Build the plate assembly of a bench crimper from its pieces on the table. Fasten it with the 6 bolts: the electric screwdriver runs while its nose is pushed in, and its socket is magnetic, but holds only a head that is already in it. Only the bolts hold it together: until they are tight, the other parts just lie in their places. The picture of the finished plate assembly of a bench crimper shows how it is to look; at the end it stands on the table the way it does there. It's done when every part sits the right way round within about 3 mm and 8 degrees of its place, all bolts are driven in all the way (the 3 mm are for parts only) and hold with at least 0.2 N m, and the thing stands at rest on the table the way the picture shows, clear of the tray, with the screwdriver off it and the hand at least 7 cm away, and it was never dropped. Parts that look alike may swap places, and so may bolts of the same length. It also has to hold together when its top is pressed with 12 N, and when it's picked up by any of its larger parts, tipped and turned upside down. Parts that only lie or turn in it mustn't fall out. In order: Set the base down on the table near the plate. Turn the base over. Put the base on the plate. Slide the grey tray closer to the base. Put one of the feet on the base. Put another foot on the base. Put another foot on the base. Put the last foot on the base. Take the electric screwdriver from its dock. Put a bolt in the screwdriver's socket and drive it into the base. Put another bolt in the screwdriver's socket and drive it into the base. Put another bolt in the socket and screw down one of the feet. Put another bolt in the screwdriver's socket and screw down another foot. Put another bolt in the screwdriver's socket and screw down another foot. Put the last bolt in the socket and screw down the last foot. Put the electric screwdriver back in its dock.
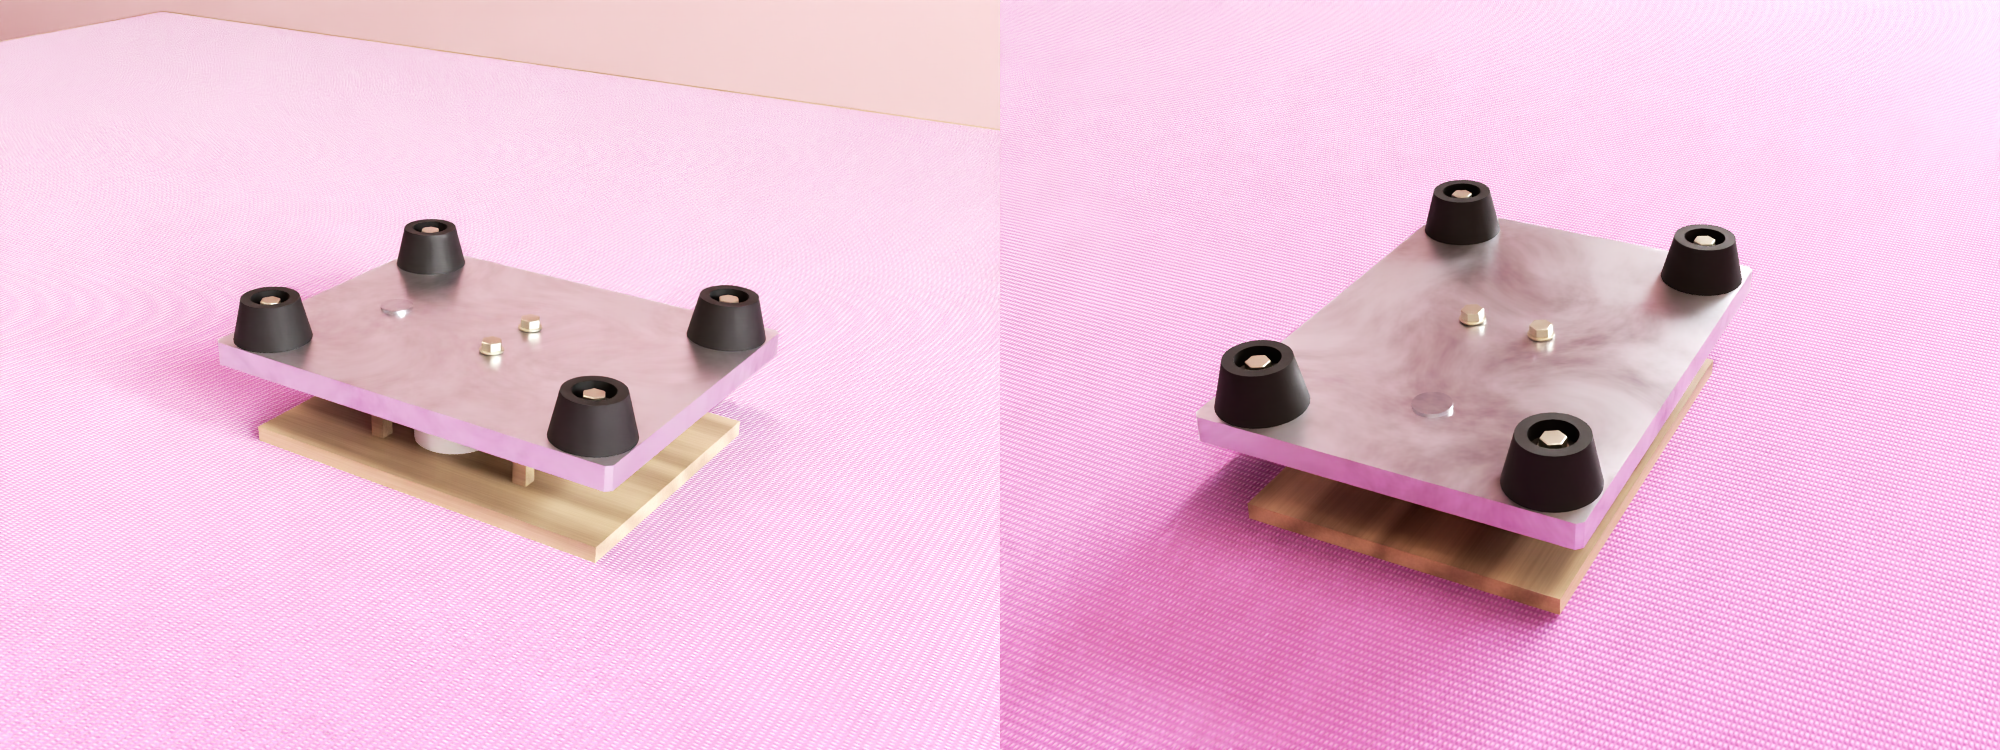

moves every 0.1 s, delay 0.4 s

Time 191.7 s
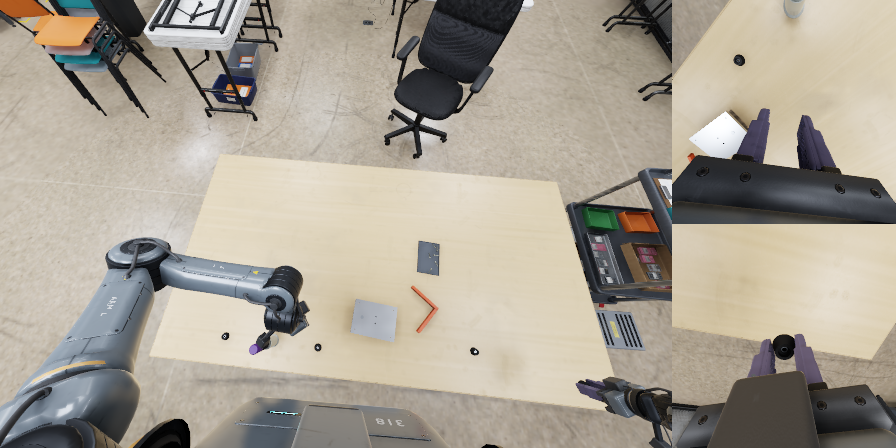C569 R697713196500600500596500528027e642589200 L470693248502600499446502584035e402615272

hold
R500500500
R502498500500500499500
R501499500
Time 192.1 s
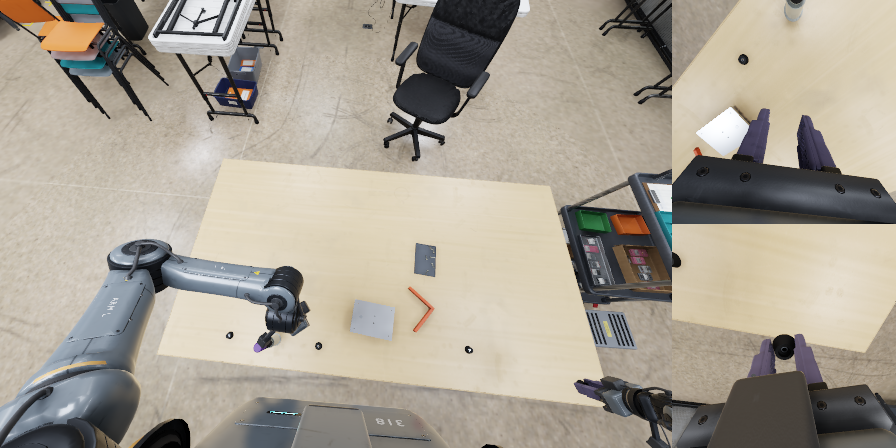C569 R697715196499600500596501528027e641590200 L470695248501600499446502584035e402615272

hold
hold
hold
hold
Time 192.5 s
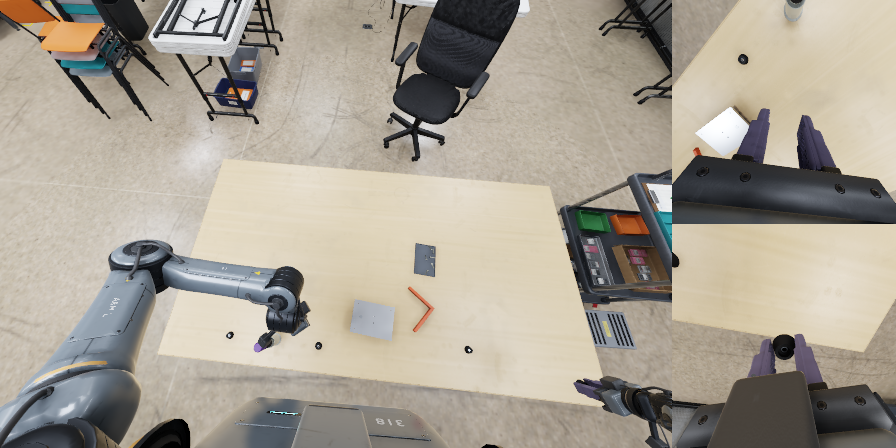C569 R698715197500600500596500528027e641590200 L470695248501600499446502584035e402615272

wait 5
R492501503 L496502499500499500500e495495498
R479503508500498500500 L489506497500498500500e489490498
R467506514500497500500 L482510496500496500500
R459508517500497500500 L476513494500495500500
R456507518500497500500 L473514492500495500500
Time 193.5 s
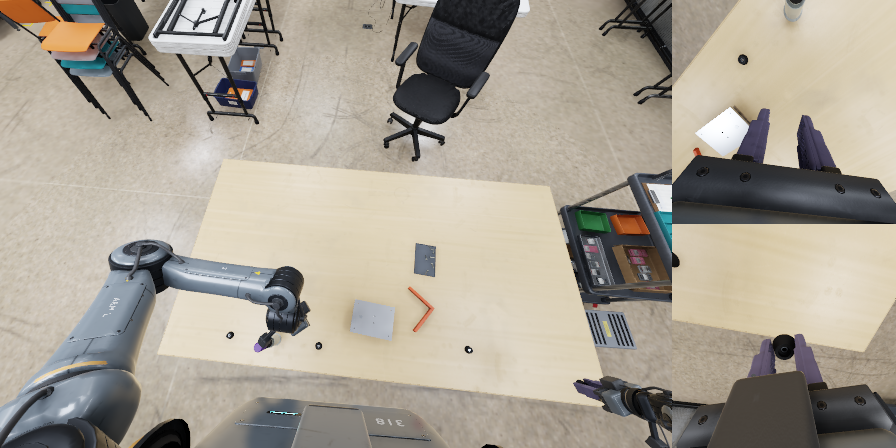C569 R697715197500600500596500528027e641590200 L470696248501600499446502584035e402615272

R456507518500497501500 L472515493500495500500
R457507519500497501500 L473515494500495500500
R456507518500497500500 L473515494500495500500
R455507517500497500500 L473515493500494499500
